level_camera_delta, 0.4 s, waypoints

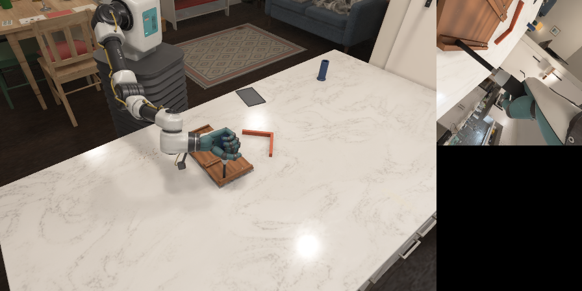R 67 655 683, 83 7 -55, 55 10 83, 0, tips 35 62 103, 20 36 70, 5 35 70, -9 31 65, -23 35 55. Base. Camera 832, -1 67 74, 100 1 0

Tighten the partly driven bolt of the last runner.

R500507500499500499500t499502499i501510486m499509488r499511491l502508495 B500500500
